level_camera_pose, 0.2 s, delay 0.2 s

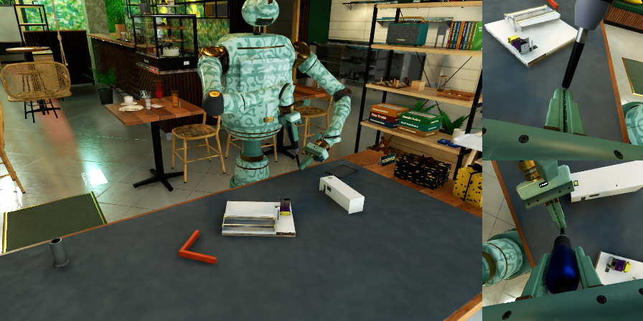R 219 472 1383, 24 96 14, 42 3 -91, 35. L 272 628 1414, -71 55 -43, -52 0 85, 2. Base. Camera 1505, 0 39 92, 100 0 0
R555618596524596514542503409035 L568657603429555457448500585002 B500500500

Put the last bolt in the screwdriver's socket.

R555618596525596514500515401024 L568656603428555457448500586000
